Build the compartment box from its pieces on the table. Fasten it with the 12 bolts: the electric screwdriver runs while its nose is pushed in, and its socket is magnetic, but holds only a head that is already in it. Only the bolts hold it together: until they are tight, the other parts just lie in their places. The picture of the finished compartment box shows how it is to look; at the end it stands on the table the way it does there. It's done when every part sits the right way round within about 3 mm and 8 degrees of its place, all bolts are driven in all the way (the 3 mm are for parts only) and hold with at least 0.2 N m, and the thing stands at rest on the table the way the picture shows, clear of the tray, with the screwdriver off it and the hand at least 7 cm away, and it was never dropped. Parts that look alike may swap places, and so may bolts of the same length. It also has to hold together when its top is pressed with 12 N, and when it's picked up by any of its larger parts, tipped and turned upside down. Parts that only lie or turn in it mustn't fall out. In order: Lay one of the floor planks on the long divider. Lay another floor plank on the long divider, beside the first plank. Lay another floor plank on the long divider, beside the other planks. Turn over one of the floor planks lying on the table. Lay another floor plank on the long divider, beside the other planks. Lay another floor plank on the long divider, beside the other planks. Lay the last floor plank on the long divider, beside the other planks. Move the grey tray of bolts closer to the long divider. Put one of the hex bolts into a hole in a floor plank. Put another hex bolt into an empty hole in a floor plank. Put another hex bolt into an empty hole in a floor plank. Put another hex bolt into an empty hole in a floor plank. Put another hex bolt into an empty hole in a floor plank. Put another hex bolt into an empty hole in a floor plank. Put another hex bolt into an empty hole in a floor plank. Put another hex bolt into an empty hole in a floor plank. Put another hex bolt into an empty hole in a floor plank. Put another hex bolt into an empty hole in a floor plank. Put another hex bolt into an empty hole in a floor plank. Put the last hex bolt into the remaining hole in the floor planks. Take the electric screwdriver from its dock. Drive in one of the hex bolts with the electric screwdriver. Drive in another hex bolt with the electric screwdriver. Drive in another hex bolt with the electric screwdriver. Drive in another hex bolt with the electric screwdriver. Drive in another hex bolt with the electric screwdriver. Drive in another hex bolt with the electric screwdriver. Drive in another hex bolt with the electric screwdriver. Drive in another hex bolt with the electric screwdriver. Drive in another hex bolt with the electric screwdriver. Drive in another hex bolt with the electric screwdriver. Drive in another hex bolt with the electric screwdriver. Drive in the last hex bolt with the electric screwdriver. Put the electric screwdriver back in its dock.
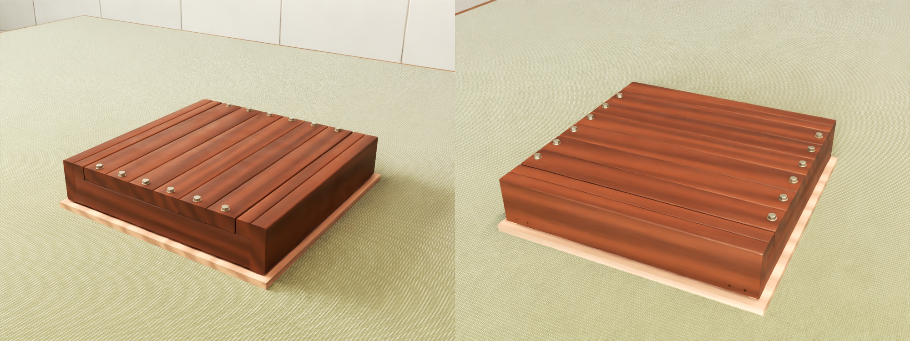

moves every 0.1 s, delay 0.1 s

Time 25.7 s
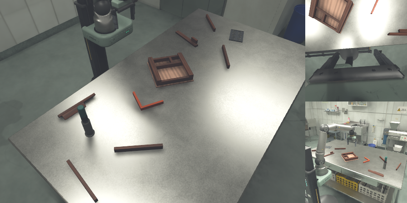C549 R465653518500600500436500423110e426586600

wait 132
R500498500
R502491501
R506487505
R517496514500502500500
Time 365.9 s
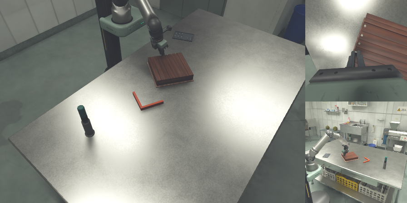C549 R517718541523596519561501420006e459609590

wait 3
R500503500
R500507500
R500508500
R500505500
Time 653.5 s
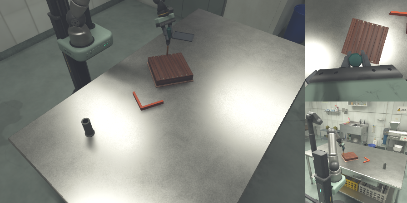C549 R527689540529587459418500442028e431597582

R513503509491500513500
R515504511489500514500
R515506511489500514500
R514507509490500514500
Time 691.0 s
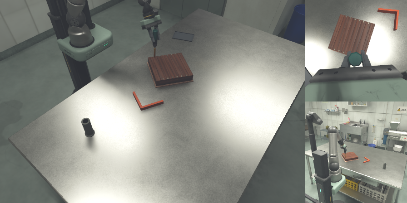C549 R507690535529586459419500442029e416590579

R501504501500500502500
R506502505497500506500
R511502509492500511500
R515503511490500514500
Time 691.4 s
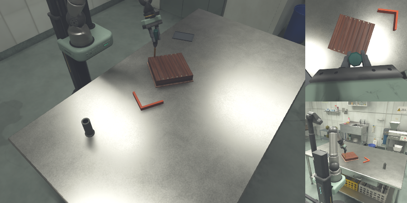C549 R508690536526587457419496442029e418590578

R516505511491500515500
R515506511491500514500
R512504510491500512500
R507497506495499507500
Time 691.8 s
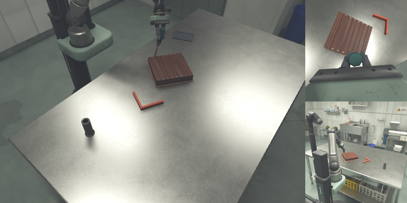C549 R515691540507583444422470445029e432598583

R503489502
R500490501
hold
hold
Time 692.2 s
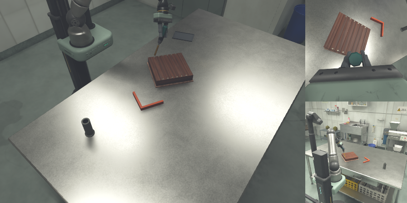C549 R517688542503581441425463446029e435600584

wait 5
R500499500
R499492498
R496484494
R488484481501500499500
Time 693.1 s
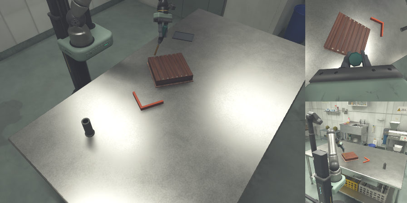C549 R517687542502580441425462446029e435599584

R479490466502500498500
R473494457502500497500
R472495456502500497500
R472495457502499498500
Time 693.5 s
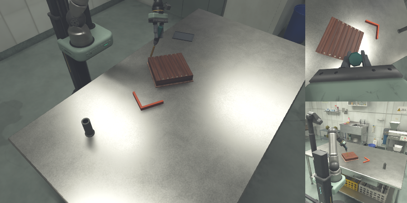C549 R509682529505582442424466445029e426594579

R472495457502499498500
R472495456502500497500
R472495456502500497500
R472495456502499498500
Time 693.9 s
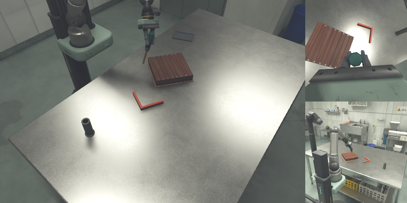C549 R495680507509584446423472443029e415590572

R472495456502499498500
R473495456502500497500
R472495457502500497500
R472496456501499498500
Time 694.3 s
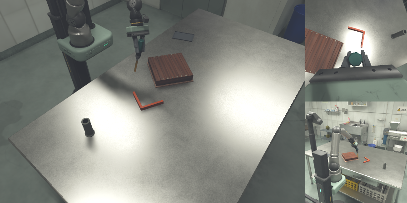C549 R482678487513585449422477442029e410588566

R472495456501499498500
R472496456502500497500
R472496456502500497500
R472496456502499497500
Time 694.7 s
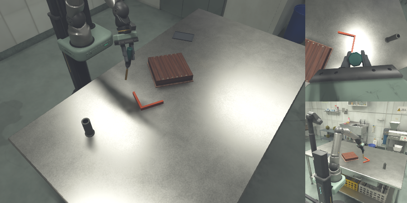C549 R470677468517586451422482440029e407589558

R472495457502499497500
R472495456502500497500
R473495456501500498500
R472495456501499498500
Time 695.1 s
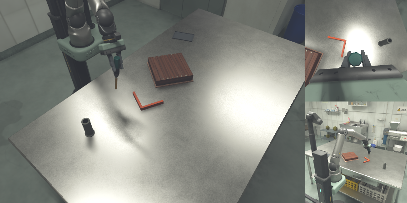C549 R459676451521587454422487439029e405591551

R472494456502499497500
R472495456502499497500
R473495457502499497500
R472495457501500497500
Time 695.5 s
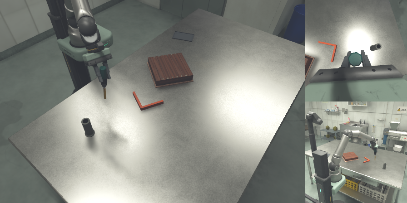C549 R445673429525587458422492438029e401597534

R471495457501500497500
R472496457502499497500
R473497457502500497500
R477504465501500498500
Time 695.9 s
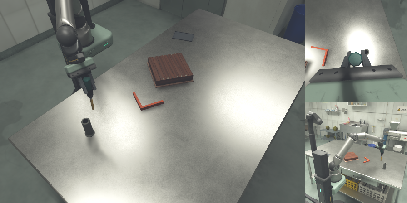C549 R433672409529587461422498437029e397607518

R484512476
R492520487500500499500
R498526496
R499531500
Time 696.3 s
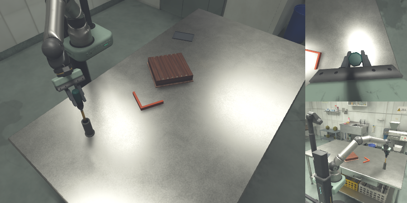C549 R427677400531587462422500437029e395613512

R500535501
R501533500
R501527500
R500520501
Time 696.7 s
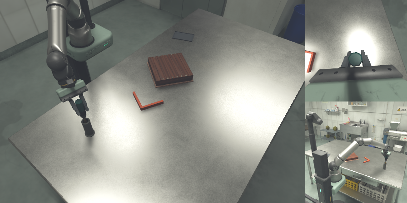C549 R427693400531587462422500437029e394616508

R500513501
R500510501
R500510500
R499506500
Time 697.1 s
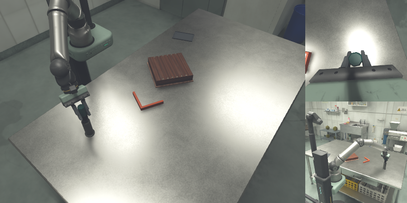C549 R427699400531587462422500437029e394617507

R500502500
hold
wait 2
R501502500500500500527
hold
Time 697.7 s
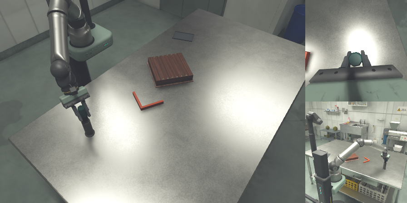C549 R427700400531587462422500437029e394618507

hold
hold
R498495502
R495485506
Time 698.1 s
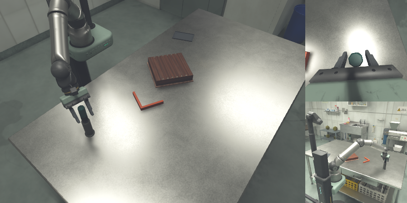C549 R427701401531587462422500437056e394618507

R491474511
R487465515
R486464516
R489470513
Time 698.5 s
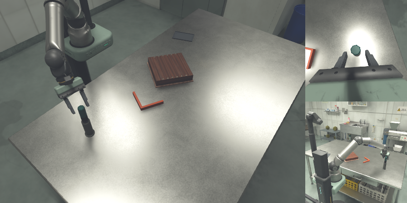C549 R422686407531587461422500437056e391609515

R493481509
R497491504
hold
hold
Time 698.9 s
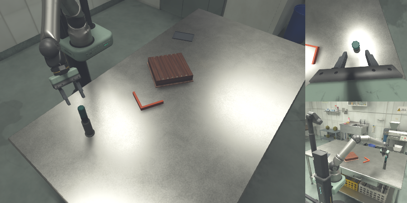C549 R420681409531587461422500437056e390606518

hold
hold
hold
hold
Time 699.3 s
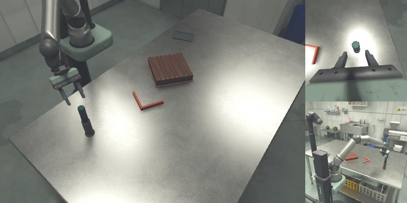C549 R420681409531587462422500437056e390606518

hold
hold
hold
hold
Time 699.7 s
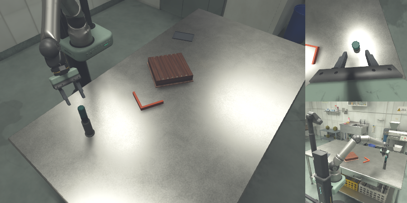C549 R420681409531587462422500437056e390606518

done
